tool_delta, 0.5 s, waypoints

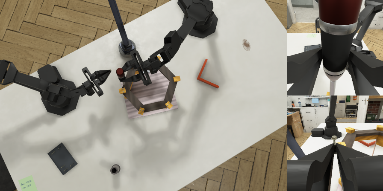R -160 1152 331, 82 13 56, 56 -4 -82, 2. L -86 1001 265, -87 32 -37, -39 0 92, 30. Camera 1414, 0 98 19, 100 0 0

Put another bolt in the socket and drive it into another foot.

R500500500500500500498 L504574533493500502495
